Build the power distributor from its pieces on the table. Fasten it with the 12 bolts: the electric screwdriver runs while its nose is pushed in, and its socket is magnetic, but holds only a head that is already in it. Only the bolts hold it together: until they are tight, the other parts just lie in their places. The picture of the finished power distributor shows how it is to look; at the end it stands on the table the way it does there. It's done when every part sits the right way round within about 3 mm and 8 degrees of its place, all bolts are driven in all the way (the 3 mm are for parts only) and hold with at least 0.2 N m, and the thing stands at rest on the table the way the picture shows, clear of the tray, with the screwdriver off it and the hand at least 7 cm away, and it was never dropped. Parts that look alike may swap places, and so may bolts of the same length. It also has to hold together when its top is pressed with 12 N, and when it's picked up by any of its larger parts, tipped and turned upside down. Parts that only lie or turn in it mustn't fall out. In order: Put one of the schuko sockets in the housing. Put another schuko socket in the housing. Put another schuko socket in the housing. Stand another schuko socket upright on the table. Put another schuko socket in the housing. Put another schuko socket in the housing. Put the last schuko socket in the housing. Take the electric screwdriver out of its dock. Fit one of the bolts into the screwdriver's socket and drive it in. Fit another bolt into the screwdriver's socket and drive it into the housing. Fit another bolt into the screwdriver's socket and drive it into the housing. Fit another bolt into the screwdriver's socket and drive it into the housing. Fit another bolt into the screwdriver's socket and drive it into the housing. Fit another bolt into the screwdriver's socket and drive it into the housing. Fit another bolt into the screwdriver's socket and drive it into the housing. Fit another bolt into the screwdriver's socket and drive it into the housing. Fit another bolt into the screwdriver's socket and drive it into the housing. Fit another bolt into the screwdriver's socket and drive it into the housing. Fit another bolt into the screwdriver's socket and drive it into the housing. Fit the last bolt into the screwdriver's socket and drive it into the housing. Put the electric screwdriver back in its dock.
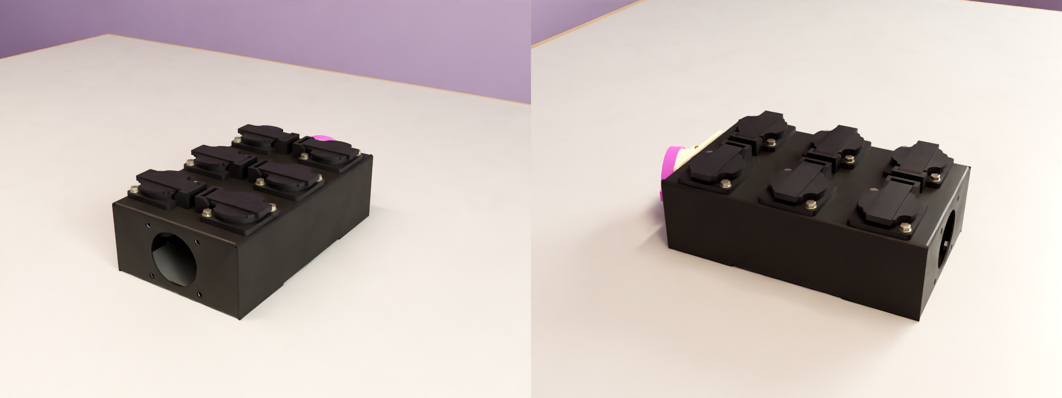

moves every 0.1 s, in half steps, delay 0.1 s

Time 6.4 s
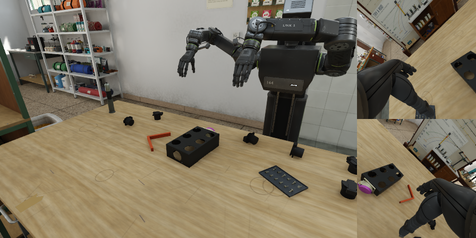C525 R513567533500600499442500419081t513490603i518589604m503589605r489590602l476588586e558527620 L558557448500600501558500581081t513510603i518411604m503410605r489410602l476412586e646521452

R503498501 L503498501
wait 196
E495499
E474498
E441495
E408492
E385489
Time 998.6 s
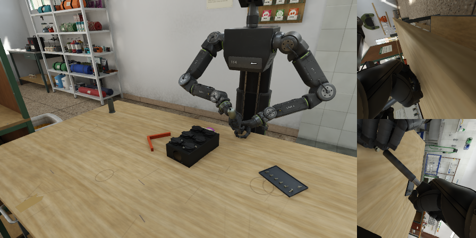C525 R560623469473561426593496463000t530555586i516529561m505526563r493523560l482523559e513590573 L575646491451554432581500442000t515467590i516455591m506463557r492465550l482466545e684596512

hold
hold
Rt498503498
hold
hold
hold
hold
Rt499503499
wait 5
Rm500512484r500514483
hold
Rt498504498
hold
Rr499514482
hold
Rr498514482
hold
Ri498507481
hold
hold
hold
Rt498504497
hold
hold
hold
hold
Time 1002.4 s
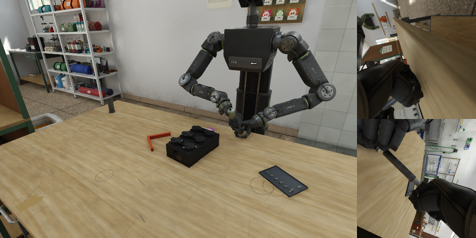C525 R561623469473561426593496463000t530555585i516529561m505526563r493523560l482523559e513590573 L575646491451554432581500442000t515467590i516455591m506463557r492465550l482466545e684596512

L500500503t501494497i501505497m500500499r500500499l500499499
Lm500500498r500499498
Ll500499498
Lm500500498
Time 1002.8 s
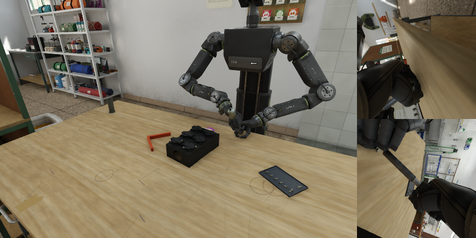C525 R561623469473561426593496463000t530555585i516529561m505526563r493523560l482523559e513590573 L575646491451554432581500442000t515466590i516455591m506463555r492464548l482465544e684596513

Lm500499498r499500499
L501500502
hold
Lr500499499
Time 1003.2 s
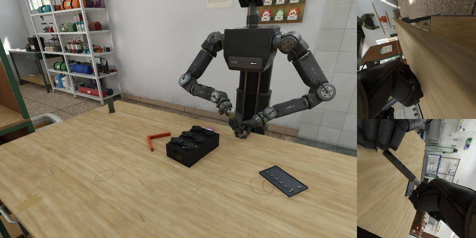C525 R561623469473561426593496463000t530555585i516529561m505526563r493523560l482523559e513590573 L575646491451554432581500442000t515466590i516455591m506462553r491464548l482465543e684596513

hold
hold
hold
hold
hold
hold
Rl499512478
hold
Rt499504498
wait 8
Rt498504498
hold
hold
hold
hold
hold
hold
hold
Li501505498
hold
hold
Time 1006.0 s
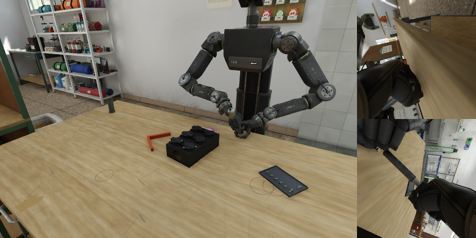C525 R561623469473561426593496463000t531555586i516529561m505526563r493523560l482523559e513590573 L575646491451554432581500442000t515466590i516455591m506462553r491463547l482465543e684596513

hold
Ri499507481
hold
hold
hold
hold
Rl499512479
Ri498507481
hold
hold
hold
hold
hold
hold
hold
hold
Rt497504498
Rl498512479
Rl499512479
hold
hold
hold
Rt498504497
hold
hold
hold
hold
hold
hold
hold
hold
hold
Rt498504499
hold
hold
hold
Rt498504497
hold
hold
hold
hold
hold
hold
hold
Rl499512478
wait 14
Lt502494497
hold
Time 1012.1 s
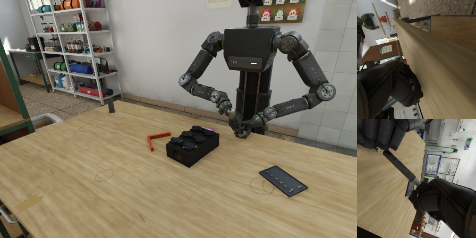C525 R561623469473561426593496463000t530555586i516529561m505526563r493523560l482523559e513590573 L575646491451554432581500442000t515466590i516455591m506462553r491463547l482465543e684596513

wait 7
Rt499504498
hold
hold
hold
Rt498504497
hold
hold
hold
Ri497507481
Lt501494496
hold
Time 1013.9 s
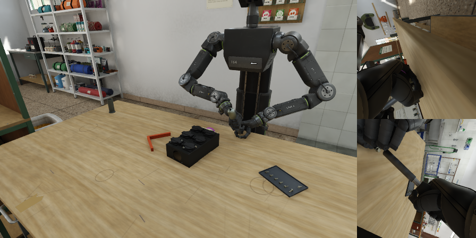C525 R561623469473561426593496463000t531555585i516529561m505526563r493523560l482523559e513590573 L575646491451554432581500442000t516466590i516455591m506462553r491463547l482465543e684596513

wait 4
Rt498503499
R502496503498500501500
R510490507494500512500
R520484513487500522500i498507481
R528480517481500532500l499512479
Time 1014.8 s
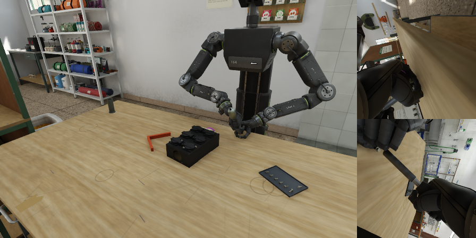C525 R562622470470557424593500463000t531555586i516529561m505526563r493523560l482523559e515592574 L575646491451554432581500442000t515466590i516455591m506462553r491463547l482465543e684596513

R529480519479502536500
R526482518479502536500
R523484518481502532500
R518488514487500522500
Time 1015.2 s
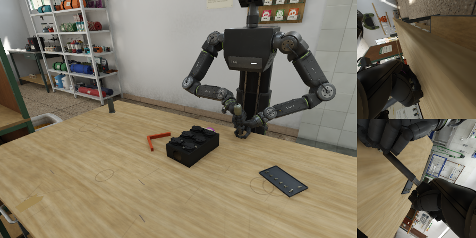C525 R565619472460543419592512462000t531555586i516529561m505526563r493523560l482523559e521597577 L575646491451554432581500442000t515466590i516455591m506462553r491463547l482465543e684596513

R513494510491500514500
R508498507
R504500505
hold
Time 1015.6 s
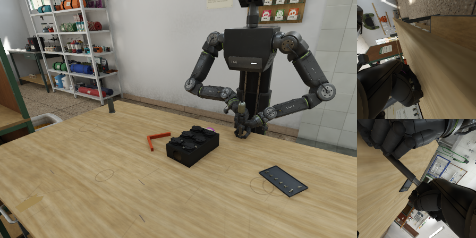C525 R567618474457534416590518461000t531555586i516529561m505526563r493523560l482523559e523599579 L575646491451554432581500442000t515466590i516455591m506462553r491463547l482465543e684596513

hold
R501500504
hold
hold
hold
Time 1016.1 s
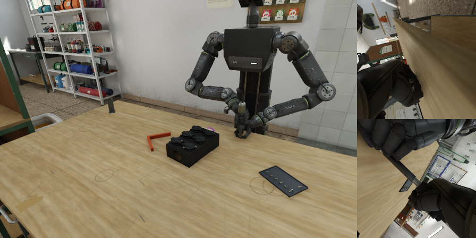C525 R567618474457534417590518461000t530555585i516529561m505526563r493523560l482523559e523599579 L575646491451554432581500442000t515466590i516455591m506462553r491463547l482465543e684596513

hold
Rt498504497
hold
hold
hold
hold
hold
Rt498503499
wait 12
Rm501512484
hold
hold
Rt497503498
hold
Rm500512484
hold
Rl499512478
hold
hold
hold
Rt498504498
Rm500512484
hold
hold
hold
hold
Rt499504498
Rm499512484
hold
hold
hold
hold
hold
Rm500512484
hold
hold
Rm501512484
Rt498504497
hold
hold
hold
Ri499507481
hold
hold
hold
hold
Rt498503499m500512485
hold
hold
hold
Ri498507481m499512484
hold
hold
hold
Rl500512479
Rm500512484l499512479
hold
hold
hold
hold
hold
Rm501512484
Rt498504498
hold
R500500500
Rm500512484
hold
R500500503t498504497
